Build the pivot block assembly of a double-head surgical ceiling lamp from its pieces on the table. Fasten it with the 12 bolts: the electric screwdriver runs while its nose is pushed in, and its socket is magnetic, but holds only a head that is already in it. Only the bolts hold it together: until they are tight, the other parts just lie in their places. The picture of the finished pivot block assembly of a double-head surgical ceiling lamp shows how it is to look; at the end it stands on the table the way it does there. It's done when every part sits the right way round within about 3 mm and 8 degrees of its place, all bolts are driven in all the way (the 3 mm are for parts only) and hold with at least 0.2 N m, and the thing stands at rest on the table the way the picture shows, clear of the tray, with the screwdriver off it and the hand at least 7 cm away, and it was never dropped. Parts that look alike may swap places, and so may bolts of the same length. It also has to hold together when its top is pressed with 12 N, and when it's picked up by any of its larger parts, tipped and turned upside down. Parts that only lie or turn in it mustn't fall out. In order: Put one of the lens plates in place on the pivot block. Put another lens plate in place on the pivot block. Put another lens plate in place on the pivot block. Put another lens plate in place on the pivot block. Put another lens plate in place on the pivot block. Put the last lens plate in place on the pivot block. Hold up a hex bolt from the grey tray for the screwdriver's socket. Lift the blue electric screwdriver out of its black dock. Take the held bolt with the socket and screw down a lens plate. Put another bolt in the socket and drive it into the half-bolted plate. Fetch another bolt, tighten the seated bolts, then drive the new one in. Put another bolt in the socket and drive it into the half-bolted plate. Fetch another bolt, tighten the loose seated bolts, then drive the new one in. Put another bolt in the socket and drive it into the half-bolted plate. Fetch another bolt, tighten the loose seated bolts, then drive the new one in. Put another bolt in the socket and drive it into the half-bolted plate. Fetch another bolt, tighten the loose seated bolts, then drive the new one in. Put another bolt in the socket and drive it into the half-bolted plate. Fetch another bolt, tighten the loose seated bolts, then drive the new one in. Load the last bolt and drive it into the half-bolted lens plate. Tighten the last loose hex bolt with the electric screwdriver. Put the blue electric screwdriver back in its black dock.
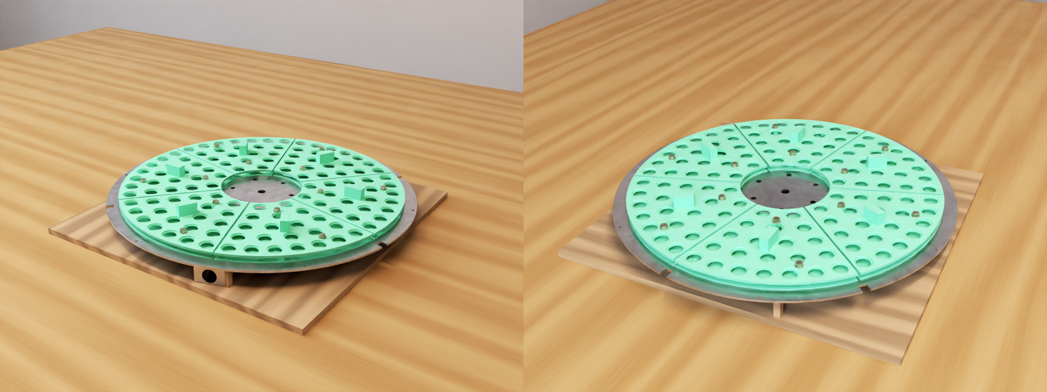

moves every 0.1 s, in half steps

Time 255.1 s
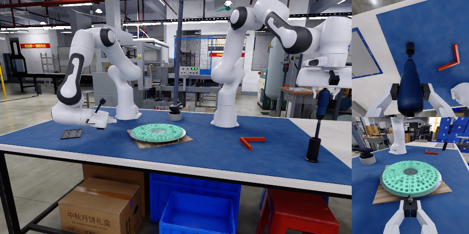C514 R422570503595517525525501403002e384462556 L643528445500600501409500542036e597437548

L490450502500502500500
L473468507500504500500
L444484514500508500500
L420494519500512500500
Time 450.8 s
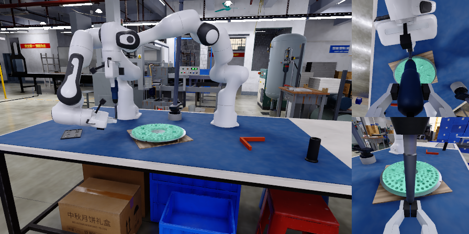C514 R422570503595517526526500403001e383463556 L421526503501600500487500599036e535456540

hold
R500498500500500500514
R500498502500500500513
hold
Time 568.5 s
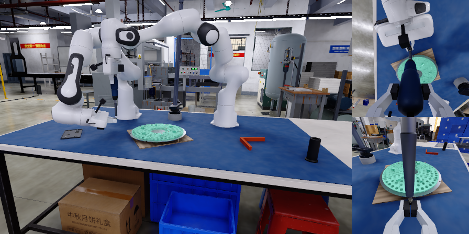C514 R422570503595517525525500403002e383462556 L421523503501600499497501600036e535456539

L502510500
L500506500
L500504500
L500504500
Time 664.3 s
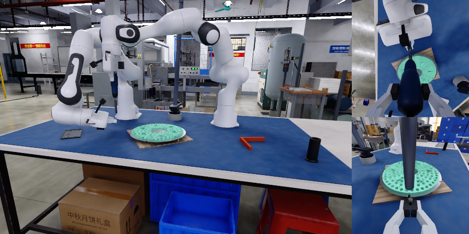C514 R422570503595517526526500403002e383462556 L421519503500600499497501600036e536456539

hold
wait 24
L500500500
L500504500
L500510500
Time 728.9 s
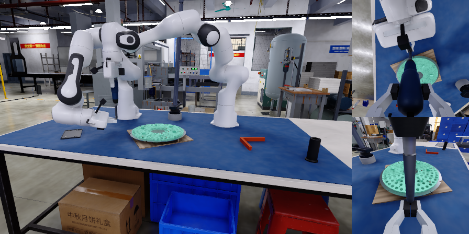C514 R422570503595517525525500403001e383462556 L421526503500600499497501600036e536457538

L502506500500498500500
L502504500500494500500
L500502500500488500500
L500502500500482500500
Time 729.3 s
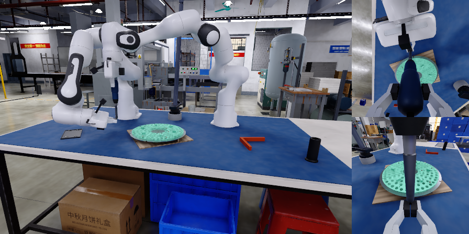C514 R422570503595517525525500403002e383462556 L421526503501600499492501600036e536457538

L500502500500482500500
L500504500500488500500
R500500500500500500514 L500504500
R500500500500500500513
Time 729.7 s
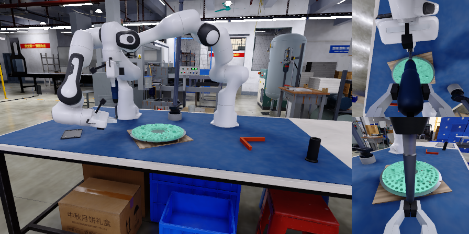C514 R422570503595517525526500403001e383462556 L421526503501600499483501599036e535457538

hold
R500498500
hold
hold
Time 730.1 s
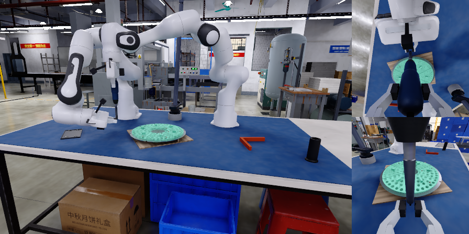C514 R422570503595517525526500403014e383462556 L421527503501600499483501599036e535457538

L500496500
hold
L500492500500502500500
L500486500500506500500
L500482500500508500500
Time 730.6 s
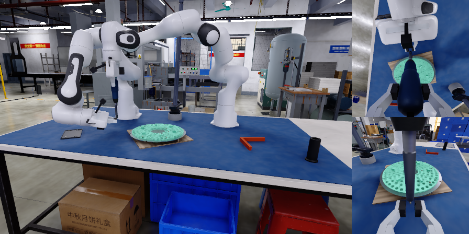C514 R422570503595517525526500403014e383462556 L421525503501600499486501599036e536457538

L500480500500508500500
L500480500500508500500
L500482500500510500500
L500486500500510500500
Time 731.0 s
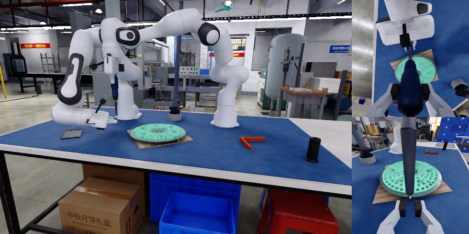C514 R422570503595517525526500403014e383462556 L421522504501600499493501600036e536456539

L500488500500508500500
L500490500500506500500
L500494500500504500500
hold
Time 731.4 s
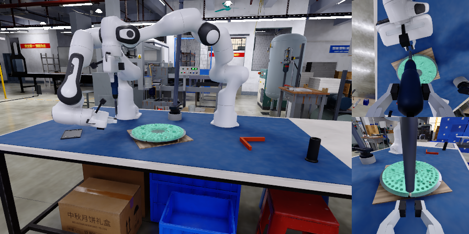C514 R422570503595517525526500403014e383462556 L421520503501600499497501600036e536456539

hold
hold
hold
hold
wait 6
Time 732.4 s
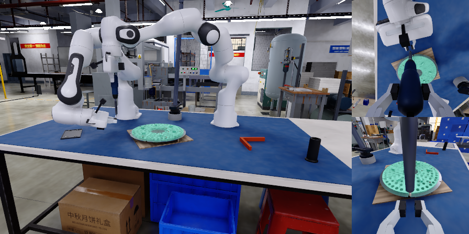C514 R422570503595517525526500403014e383462556 L421520504501600499497501600036e536456539

hold
hold
hold
hold
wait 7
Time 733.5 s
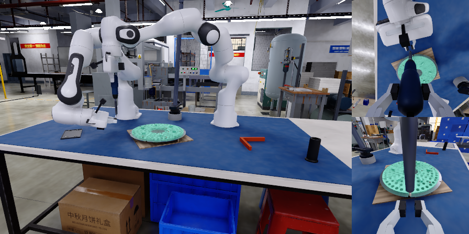C514 R422570503595517525526500403014e383462556 L421520504501600499497501600036e536456539

hold
hold
hold
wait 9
R500500500500500500493 L502498500
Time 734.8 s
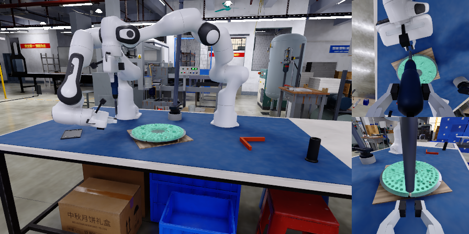C514 R422570503595517525526500403014e383462556 L421520504501600499497501600036e536456539

R491500498499500502500 L513498501
R478502493498500507500 L528498504
R458506488497498513500 L553500506
R441510486495494520500 L578508508
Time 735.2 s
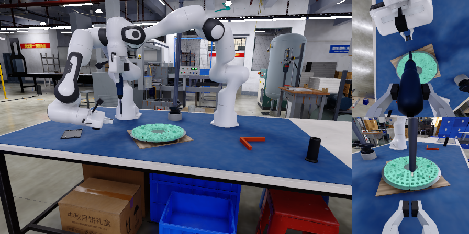C514 R416571502593524526527501404004e382462557 L430521504500600499497501600036e541451540

R436510491492488525500 L590522507
R444510499490484527500 L591536509
R451510504489480530500 L589542509
R452510506488478528500 L587542510
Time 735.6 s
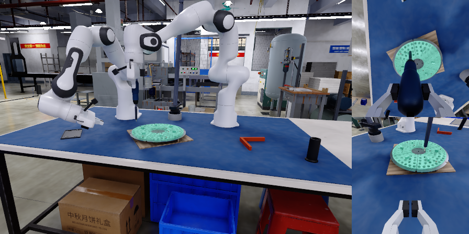C514 R403573502583544534538500408004e384460558 L449529506500600499497501600036e554441548

R452510506486476528500 L576538508
R452510506486478528500 L561534506
R453508503486478526500 L542532504
R453508503484478527500 L530532503
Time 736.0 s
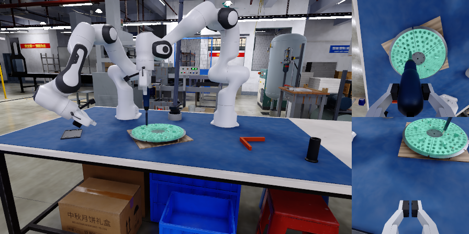C514 R392575503566563541553500415004e386457560 L461537507500600500497500600036e559437555

R454510505483478525500 L517528502
R451508504481478525500 L510518500
R450510504481478523500 L504510499
R453508503479476524500
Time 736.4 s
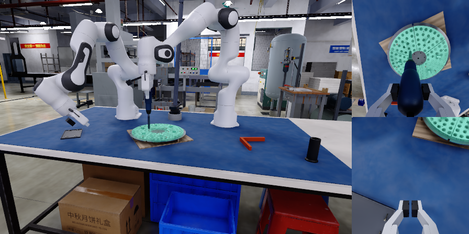C514 R382577504547578541566499425004e389453562 L463541507501600499497501600036e559437554

R451510504479478524500
R453508503479478522500
R451508504478478520500
R453508501476478520500
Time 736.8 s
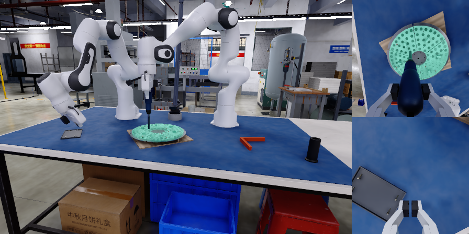C514 R371579504528590533578499437004e391450566 L463541507501600499497501600036e559437554

R451508502476478520500
R453510503476478518500 L502498500
R457512502475478516500
R459516502473480515500 L500498500
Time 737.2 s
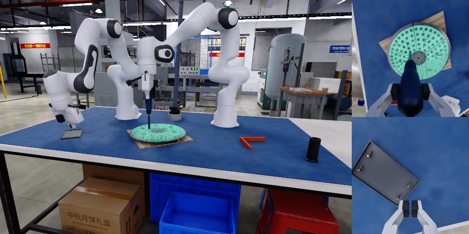C514 R362581504511597520587500451004e391447569 L463541507501600499497501600036e560437554

R467522500474480512500
R474528502476482512500
R484528502480484509500
R488524501483488508500
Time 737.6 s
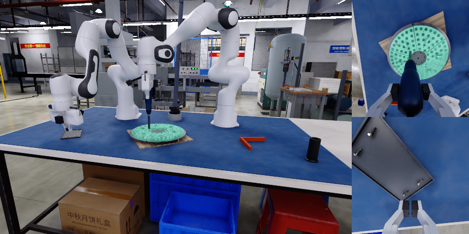C514 R356586505502600504593500463004e389448569 L463541507501600499497501600036e559437554

R494516499487492505500
R496510501492494502500
R498504500496484501500
R500504502498470500500
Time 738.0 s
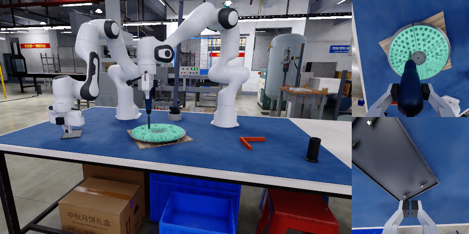C514 R356588505500600499596500473004e388448569 L463541507501600499497501600036e559437554

R498500500500446500500
R500500500500426500500
R500500500500416500500
R500500502500414500500
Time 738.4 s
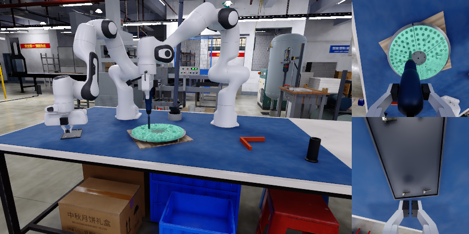C514 R356588505500600500598500521004e384448570 L463541507501600499497501600036e559437554

R498500500500414500500
R500500500500414500500
R500500500500414498500
R500500500500414498500
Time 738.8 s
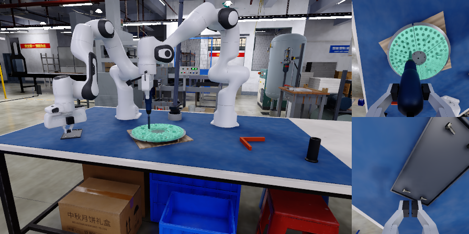C514 R356588505500600500558500582004e380449572 L463541507501600499497501600036e559437554

R500500500500414500500
R500500500500414500500
R498500500500416498500
R500500500500416498500
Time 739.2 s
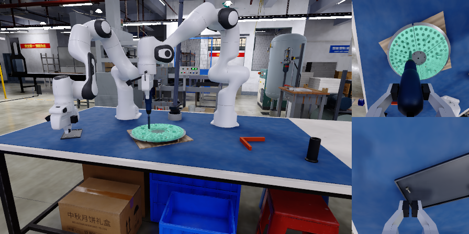C514 R356588505500600501495499600004e375449575 L463541507501600499497501600036e559437554

R500500500500430500500
R500500500500452500500
R500500500500474498500
hold
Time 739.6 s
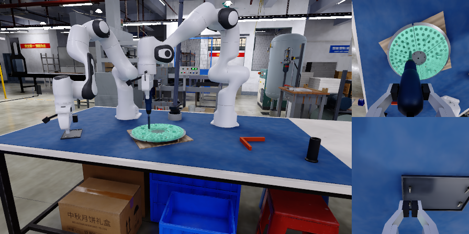C514 R356588505500600501463499593004e372450576 L463541507501600499497501600036e559437554

hold
hold
hold
hold
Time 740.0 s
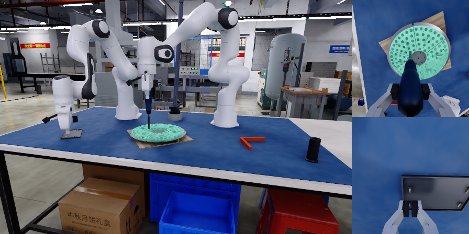C514 R356588505500600501464499593004e372450576 L463541507501600499497501600036e559437554

hold
hold
hold
hold
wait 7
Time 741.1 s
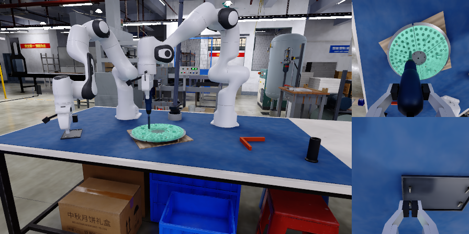C514 R356588505500600501464499593004e372450576 L463541507501600499497501600036e559437554

hold
hold
hold
hold
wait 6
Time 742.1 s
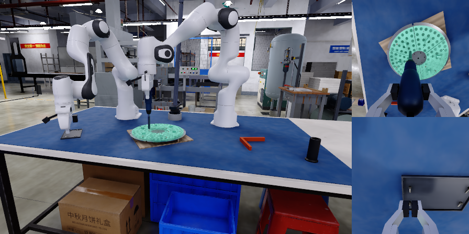C514 R356588505500600501464499593004e372450576 L463541507501600499497501600036e559437554

hold
hold
hold
hold
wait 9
